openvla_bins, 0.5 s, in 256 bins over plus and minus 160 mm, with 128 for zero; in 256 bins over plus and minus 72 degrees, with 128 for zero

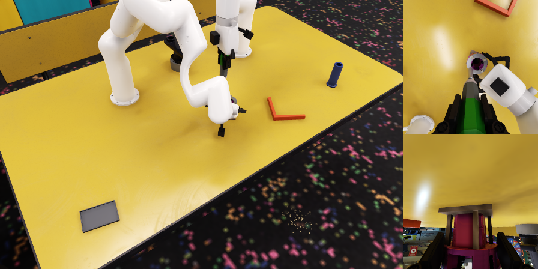R 104 -110 1292, 17 -15 97, -97 -17 15, 72. L 84 -273 1164, 0 70 72, 42 65 -63, 28. Camera 1674, 1 -69 -73

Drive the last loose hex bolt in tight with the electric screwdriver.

128 128 128 128 128 128 177 127 121 117 128 128 128 0
